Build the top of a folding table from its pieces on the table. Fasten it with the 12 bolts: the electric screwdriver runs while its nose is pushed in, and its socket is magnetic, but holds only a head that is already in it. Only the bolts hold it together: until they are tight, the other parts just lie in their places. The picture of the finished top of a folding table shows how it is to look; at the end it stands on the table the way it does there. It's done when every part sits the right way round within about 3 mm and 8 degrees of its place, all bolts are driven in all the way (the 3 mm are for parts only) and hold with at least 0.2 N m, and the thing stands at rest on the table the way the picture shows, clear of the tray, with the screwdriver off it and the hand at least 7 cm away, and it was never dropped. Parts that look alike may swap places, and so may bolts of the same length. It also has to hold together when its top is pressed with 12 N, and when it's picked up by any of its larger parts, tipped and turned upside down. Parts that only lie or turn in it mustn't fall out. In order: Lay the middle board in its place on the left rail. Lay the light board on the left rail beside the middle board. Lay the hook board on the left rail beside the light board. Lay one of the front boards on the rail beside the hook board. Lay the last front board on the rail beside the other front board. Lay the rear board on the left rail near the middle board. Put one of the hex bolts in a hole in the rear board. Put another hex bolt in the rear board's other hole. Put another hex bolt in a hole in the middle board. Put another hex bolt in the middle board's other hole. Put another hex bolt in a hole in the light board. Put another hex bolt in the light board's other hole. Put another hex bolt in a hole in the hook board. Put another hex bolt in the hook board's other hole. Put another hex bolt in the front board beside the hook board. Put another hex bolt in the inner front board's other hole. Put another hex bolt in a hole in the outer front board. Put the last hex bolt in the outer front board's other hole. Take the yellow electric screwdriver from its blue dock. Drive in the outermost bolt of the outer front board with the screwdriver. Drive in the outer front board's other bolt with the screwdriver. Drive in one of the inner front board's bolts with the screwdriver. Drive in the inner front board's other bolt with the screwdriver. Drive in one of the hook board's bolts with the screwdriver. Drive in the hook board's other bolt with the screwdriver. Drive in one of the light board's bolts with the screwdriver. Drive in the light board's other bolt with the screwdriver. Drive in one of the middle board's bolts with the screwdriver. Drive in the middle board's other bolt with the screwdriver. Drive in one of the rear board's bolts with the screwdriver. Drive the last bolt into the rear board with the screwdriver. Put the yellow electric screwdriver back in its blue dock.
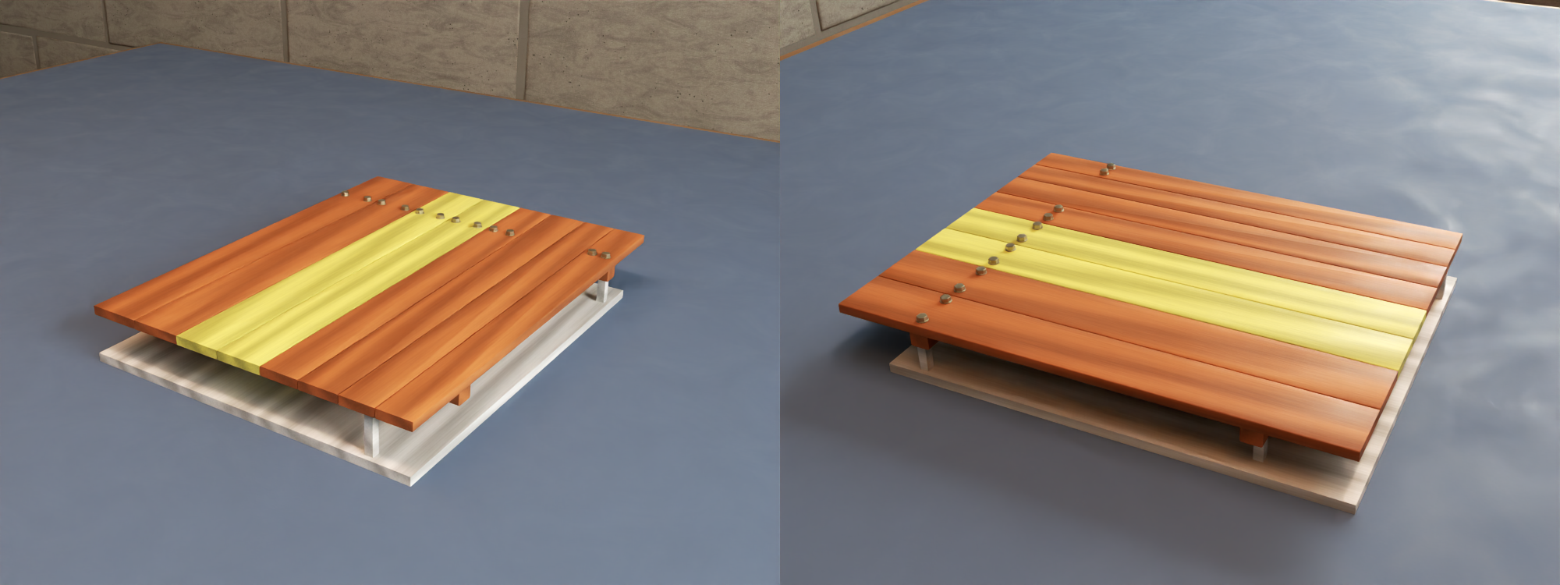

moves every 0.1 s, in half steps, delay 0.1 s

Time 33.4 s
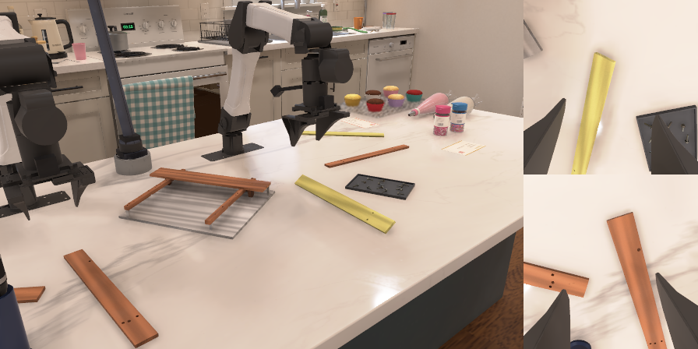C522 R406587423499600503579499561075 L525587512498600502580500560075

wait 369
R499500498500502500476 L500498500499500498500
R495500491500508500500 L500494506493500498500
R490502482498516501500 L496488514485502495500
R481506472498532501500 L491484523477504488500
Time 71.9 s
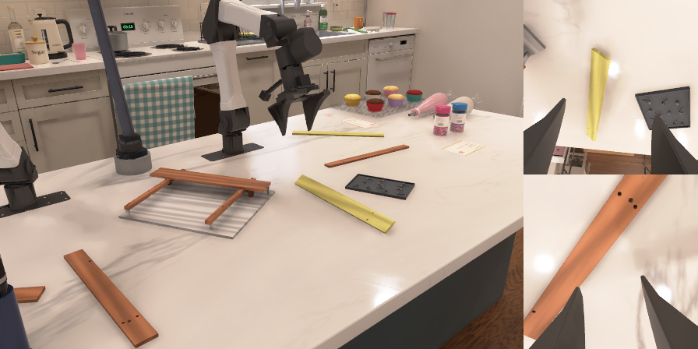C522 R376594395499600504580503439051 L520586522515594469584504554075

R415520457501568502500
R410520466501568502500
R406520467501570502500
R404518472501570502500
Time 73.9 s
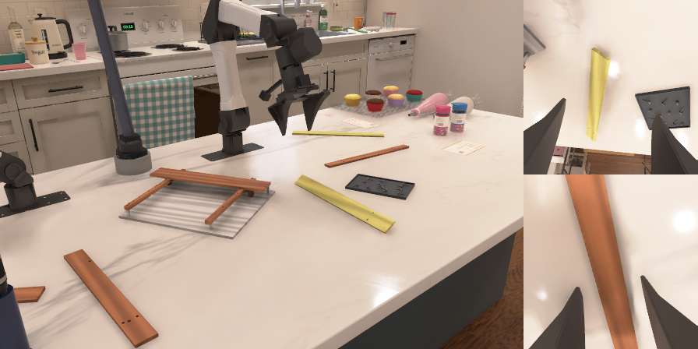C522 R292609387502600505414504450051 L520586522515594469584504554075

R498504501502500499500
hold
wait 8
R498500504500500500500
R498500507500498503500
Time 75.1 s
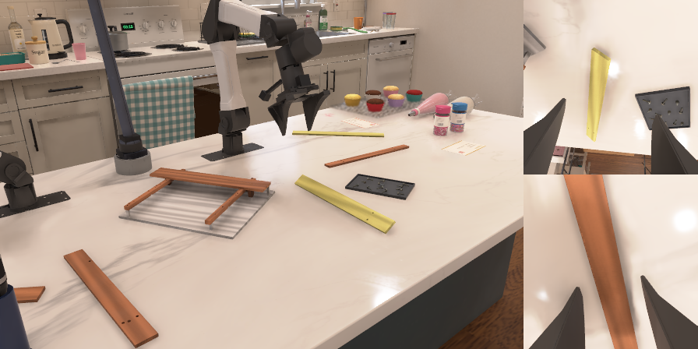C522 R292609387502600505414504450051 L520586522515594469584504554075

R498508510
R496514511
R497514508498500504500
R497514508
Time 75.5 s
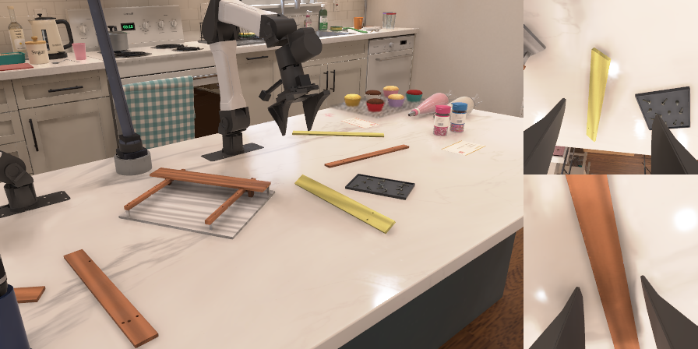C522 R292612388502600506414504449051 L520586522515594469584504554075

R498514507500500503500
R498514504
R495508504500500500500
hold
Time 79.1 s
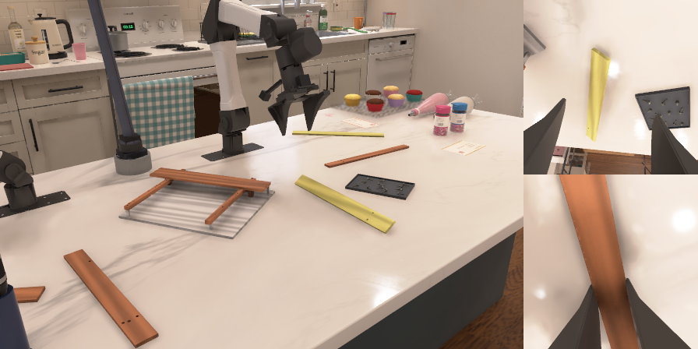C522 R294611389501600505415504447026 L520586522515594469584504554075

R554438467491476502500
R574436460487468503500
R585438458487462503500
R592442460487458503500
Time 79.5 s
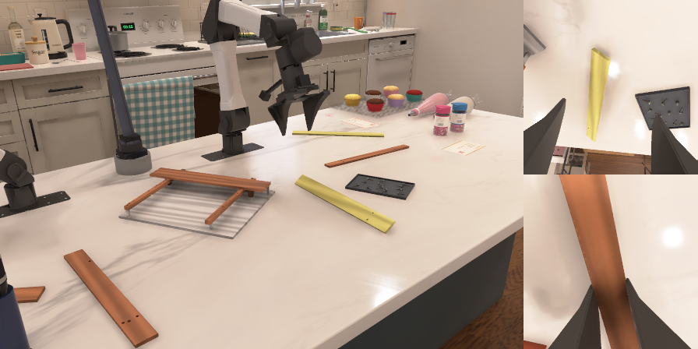C522 R305601383499600500426499433026 L520586522515594469584504554075

R595446463487456503500
R599444468487456503500
R600440472487456503500
R604438477484456503500
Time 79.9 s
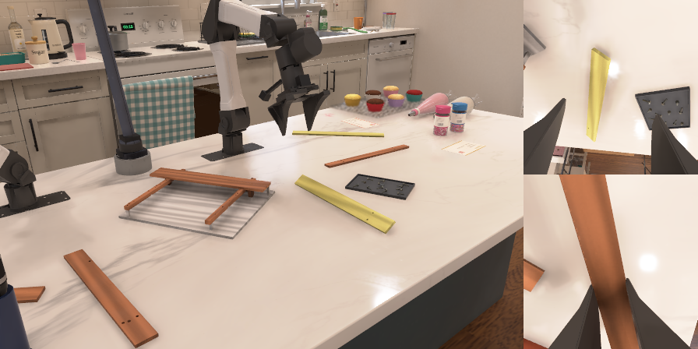C522 R324592376498600492449493414026 L520586522515594469584504554075

R602440484484456503500
R606440488484454503500
R605442494486456502500
R606444501486456502500
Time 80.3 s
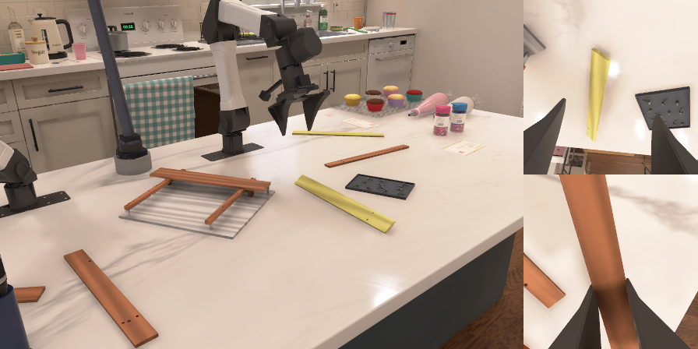C522 R346581373500598482480483403026 L520586522515594469584504554075

R606442507484454503500
R605444512483454502500
R608444518483454502500
R607444526483454502500
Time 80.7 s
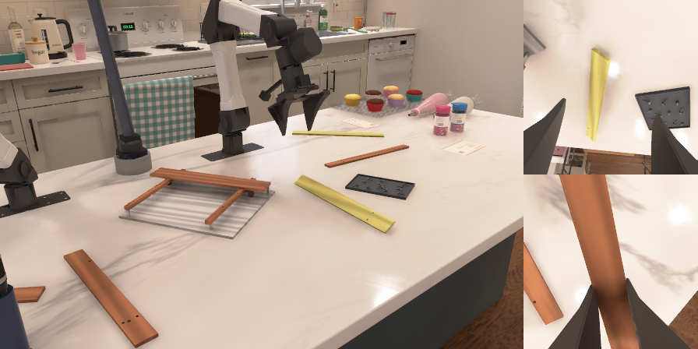C522 R364573374505597475507475404026 L520586522515594469584504554075

R604446535484454500500
R596450538484454500500
R593452544484454500500
R593452547483454502500
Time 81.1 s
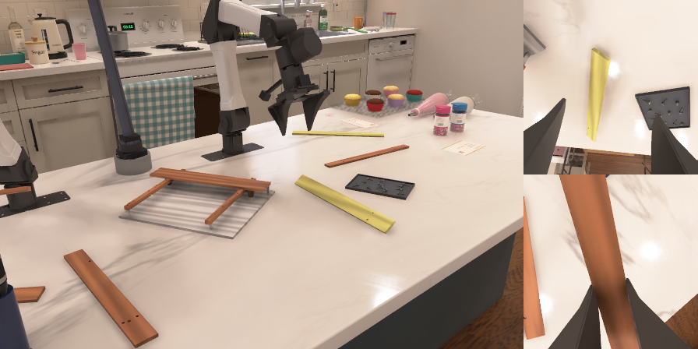C522 R384564381512594468537466414026 L520586522515594469584504554075

R593450550483454502500
R594450557483452502500
R588452559484452500500
R585462562487452500500
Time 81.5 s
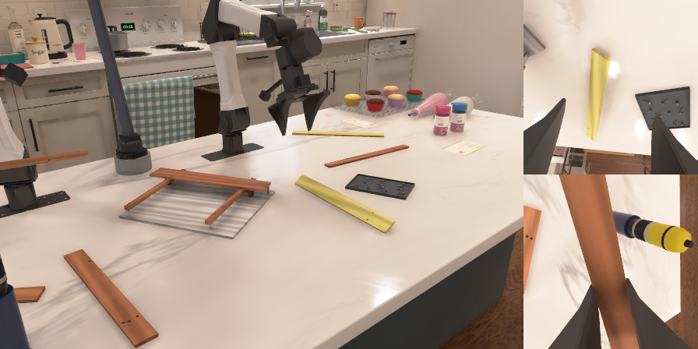C522 R404555392523591465566459437026 L520586522515594469584504554075

R588476562490452501500
R589506563495450504500
R590526565501450507500
R589540566504448507500
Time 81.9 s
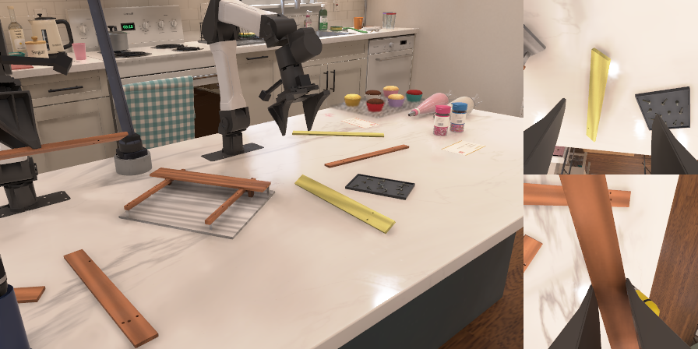C522 R419555403530590470582459460026 L520586522515594469584504554075

R587546568505448509500
R584550573505448509500
R579550577505448509500
R573550582505448509500
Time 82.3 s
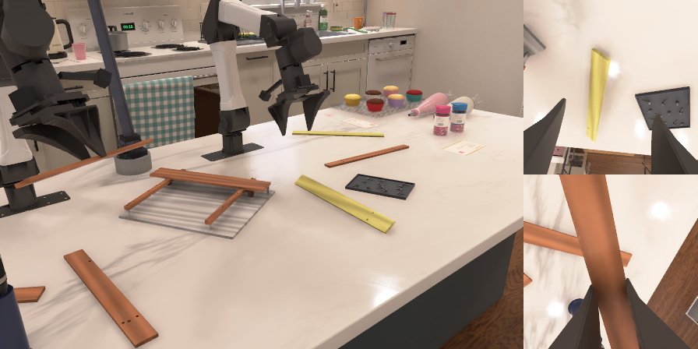C522 R437565418533593486594466495026 L520586522515594469584504554075

R565548584504448507500
R559548589504448507500
R555548592504448507500
R551548596504448507500
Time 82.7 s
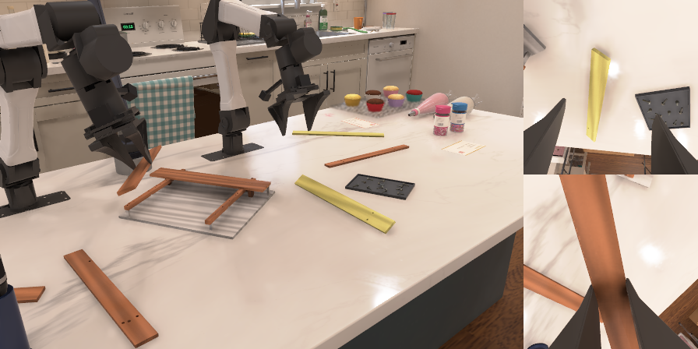C522 R448574435530595499592471527026 L520586522515594469584504554075

R548550601504446507500
R542550607504446507500
R536548606504448507500
R529548604504448507500
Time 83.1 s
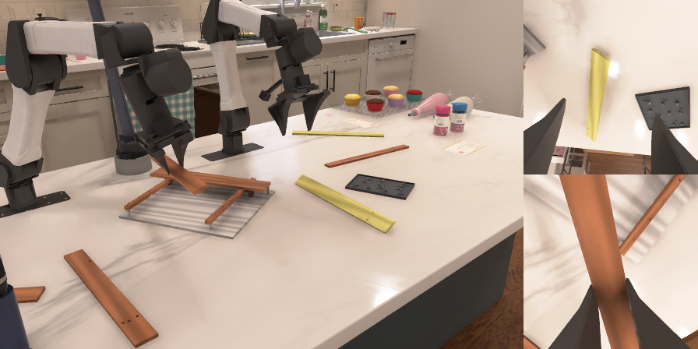C522 R456582453524597509580475554026 L520586522515594469584504554075

R523548604505448506500
R516550608505446506500
R510552607505446506500
R506552603504450507500
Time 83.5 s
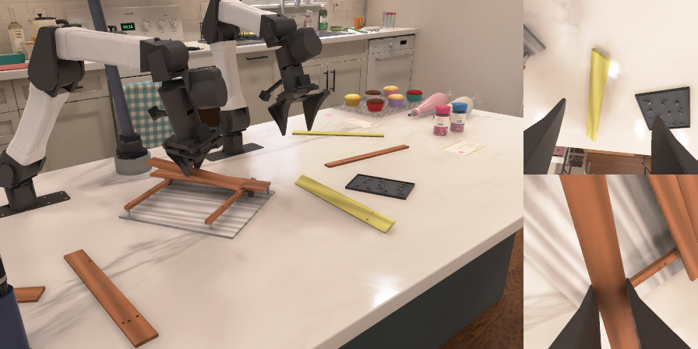C522 R459591473515597519557476579026 L520586522515594469584504554075

R503550590504456507500
R501546568504466505500
R498540547504478505500
R498528528503488503500
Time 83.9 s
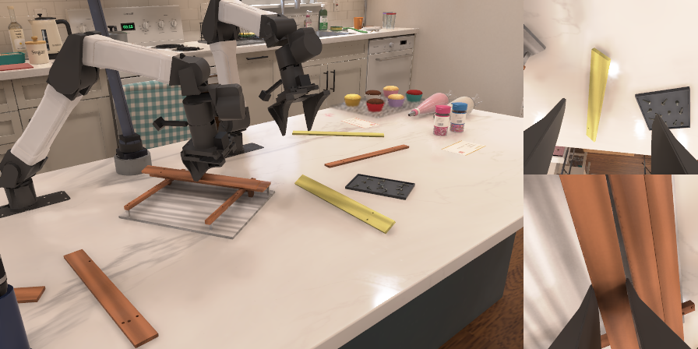C522 R460600489505597524533476591026 L520586522515594469584504554075

R499518511
R498510504502498499500
hold
hold
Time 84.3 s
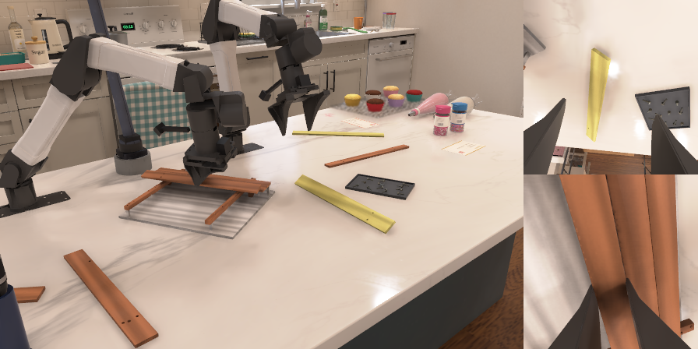C522 R459603490504597524531476592026 L520586522515594470584504554075

hold
R503496503
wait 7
R501498502500500500500
R503500500
R507502499
R510508502499500498500
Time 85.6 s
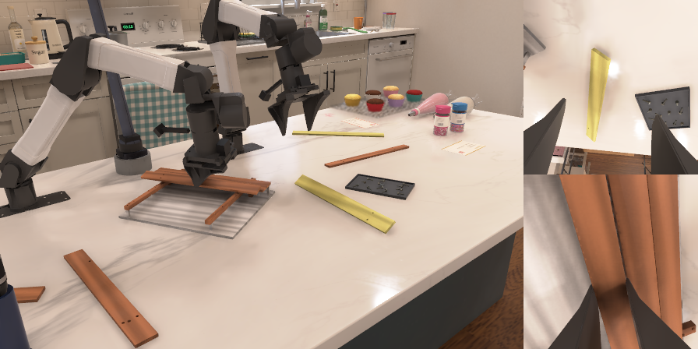C522 R460603490504597524532476592026 L520586522515594470584504554075

R507512502
R502512499498502501500
R497508500500500503500
hold
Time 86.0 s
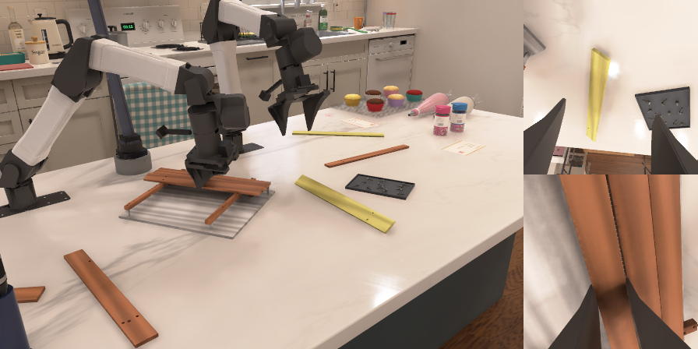C522 R461604490504597523532477592026 L520586522515594470584504554075

R498506501
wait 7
R500502500
R500496500500500500514
R501494502500500497510
hold
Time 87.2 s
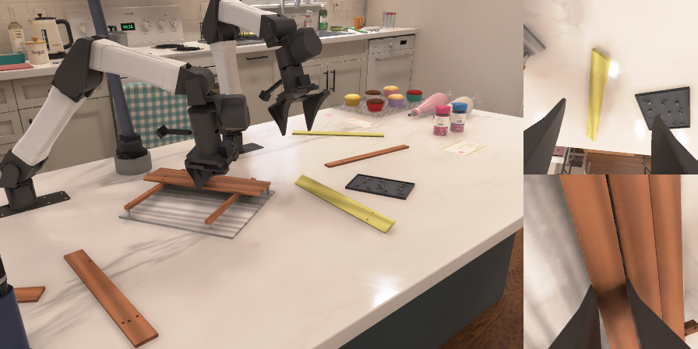C522 R461604490504597523532477592035 L520586522515594470584504554075

hold
hold
hold
hold
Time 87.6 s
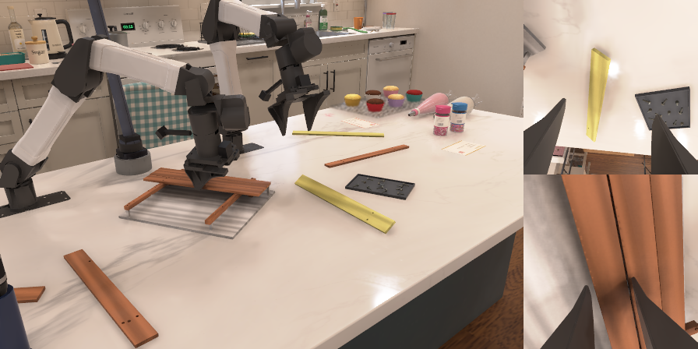C522 R461604490504597523532477592036 L520586522515594470584504554075

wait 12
R500494500500500500500
R498498501500500503500
R501498504
R504498505
R502498506500500500500
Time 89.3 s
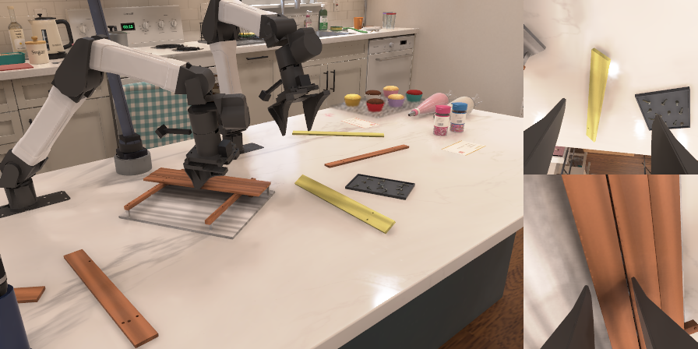C522 R460604490503597523532477592036 L520586522515594470584504554075

R502500506500500500500
R502500506
R502498506500500500500
R501496502
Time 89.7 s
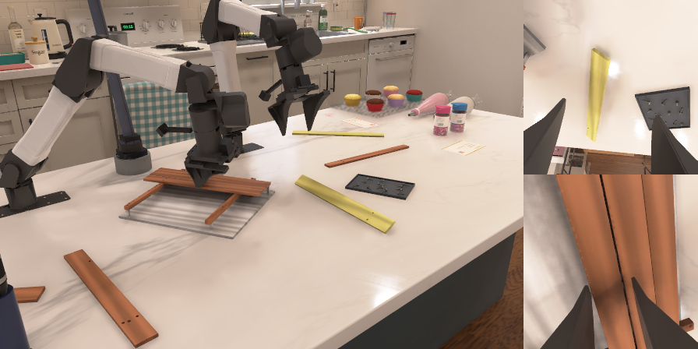C522 R461603491504597523532477592036 L520586522515594470584504554075

R499494496499502498500
R499492496
R497490497
R496492495
R498492494
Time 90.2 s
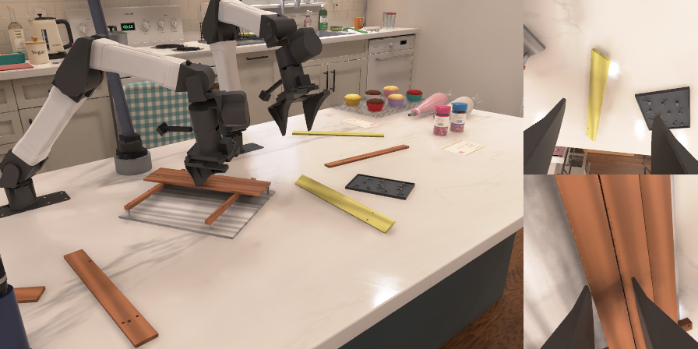C522 R461602490504597523532477592036 L520586522515594470584504554075

R498492494
hold
hold
hold
hold
R499492496
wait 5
R500490497
R502486496
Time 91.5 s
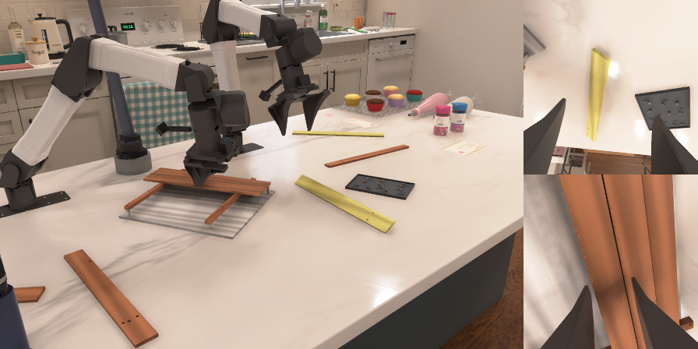C522 R461603490504597523532477592036 L520586522515594470584504554075

hold
R502488496500500500464
R500488500499500498500
R503486503496500495500
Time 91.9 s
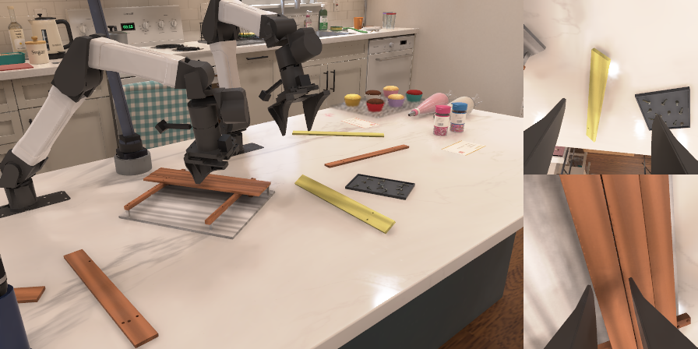C522 R461600490505597523532477592010 L520586522515594470584504554075

R502492499488500495500
R500496500479500494500
R498498501469500492500
R498498501464500489500
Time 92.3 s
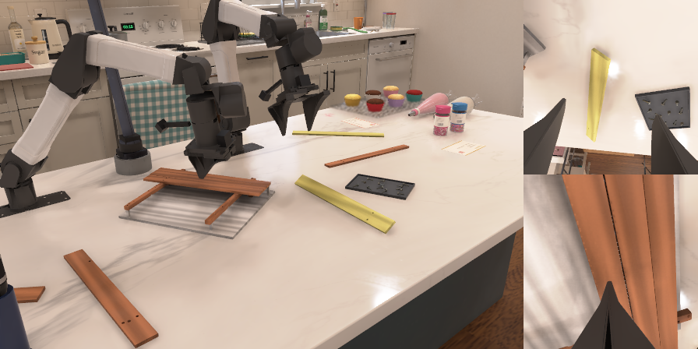C522 R461600490508599510532488594000 L520586522515594470584504554075

R497498500468500491500
R499496498478500493500
R499496498486502496500
hold
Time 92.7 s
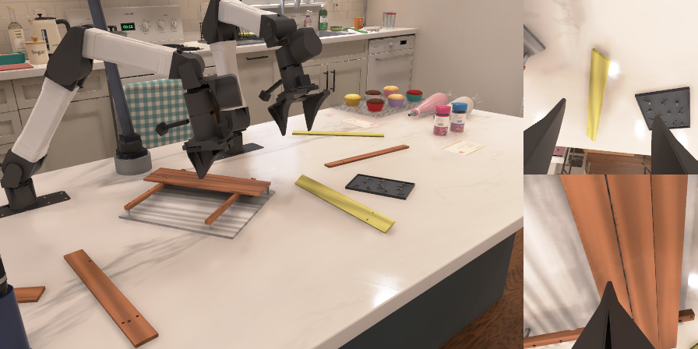C522 R461600490513599494531501595000 L520586522515594470584504554075

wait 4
R500496500
hold
R501496504500498497500
R500500503502498499500
R500506503
R498510507501498502500
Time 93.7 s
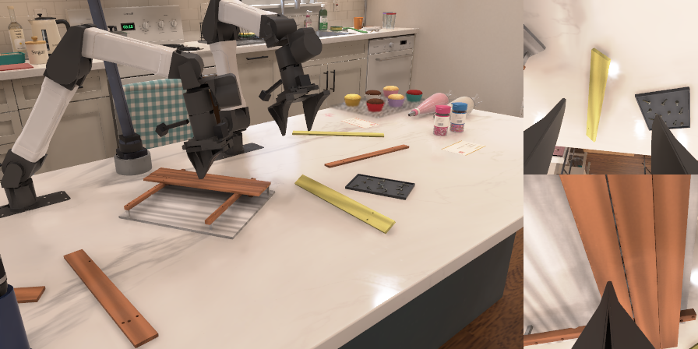C522 R461601489513599493532502595000 L520586522515594470584504554075

R496514501
R496514501
R495514504
hold
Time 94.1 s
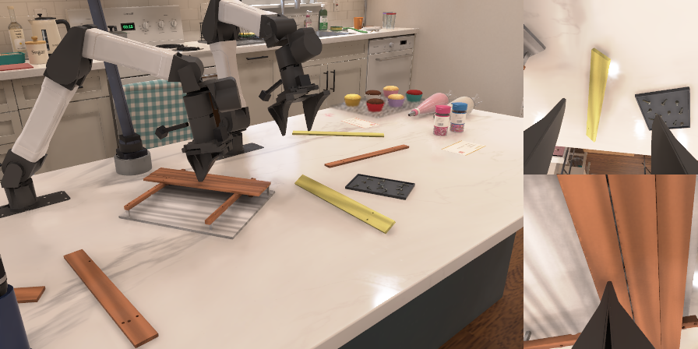C522 R460603490513599494531502595000 L520586522515594470584504554075

hold
hold
R497502503500500500500
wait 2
R497506500501500504500
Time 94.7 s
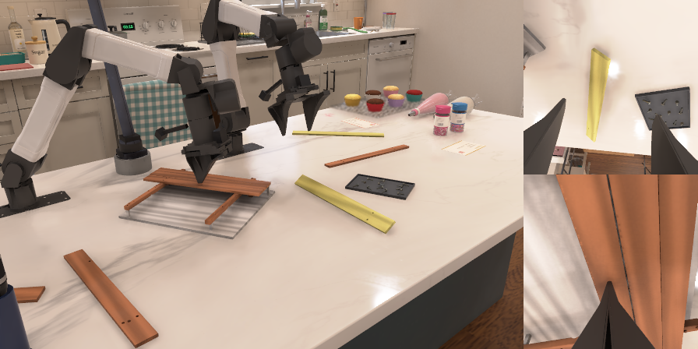C522 R460603490513599493531502595000 L520586522515594470584504554075

R496510495
R497510503500500506500
R497510505
R495508504500500503500
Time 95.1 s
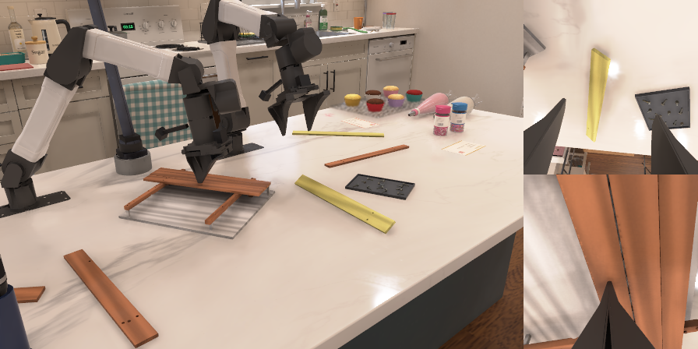C522 R460604490512599493531503595000 L520586522515594470584504554075

R495504504500500500500
R494502500
R492504497501500502500
R495506497
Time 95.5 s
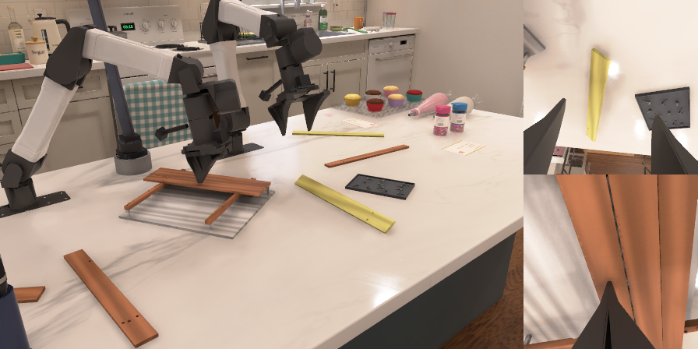C522 R460603490512599493532503595000 L520586522515594470584504554075

R495510497501500504500
R496510501
R498510504500500506500
R500506506500500503500
R498502504500500500500
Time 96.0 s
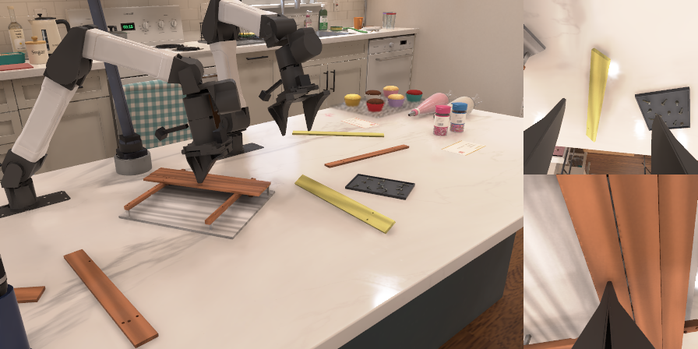C522 R460603490512599493531503595000 L520586522515594470584504554075

R498502501
R497502497
R499496498500500500500
R500488500
R498484501
R501482502500500497500
R500486497
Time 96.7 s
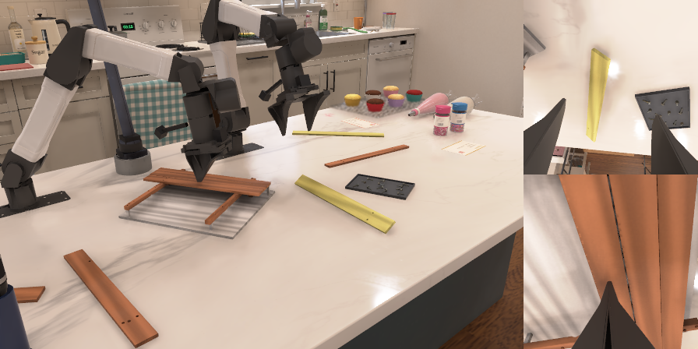C522 R460602490512599493531503595000 L520586522515594470584504554075

R500486500
hold
hold
R503490500
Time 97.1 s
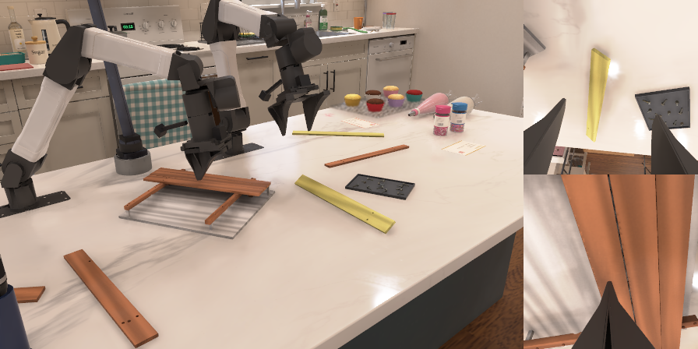C522 R459601490512599493532503595000 L520586522515594470584504554075

hold
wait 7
R500494500
R498504501500500500500
R497514500501500502500
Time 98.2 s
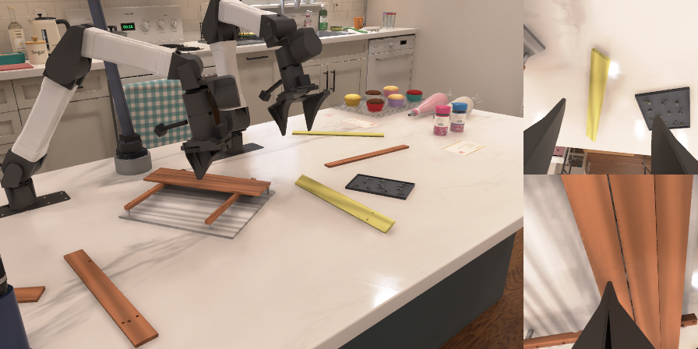C522 R460601490512599493531502595000 L520586522515594470584504554075

R500516500
R503516503501500502500
R502516499500502503500
R500516503
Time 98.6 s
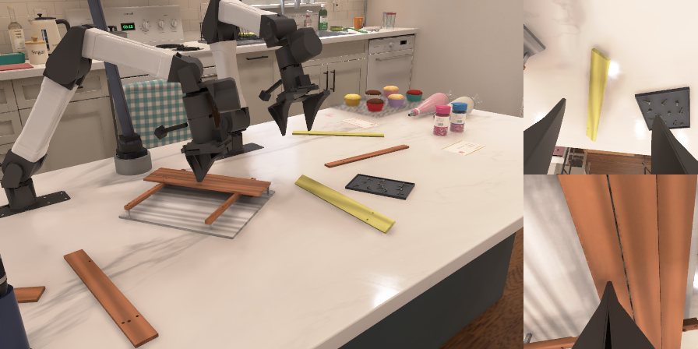C522 R460603490512599494532502595000 L520586522515594470584504554075

hold
R500508503501500502500
R500504503500500500500
R500502503500500500500
R501502504
R500504503
R502508499501500502500
R500512497500500503500
R502510506
R501508510
R500504506500500500500
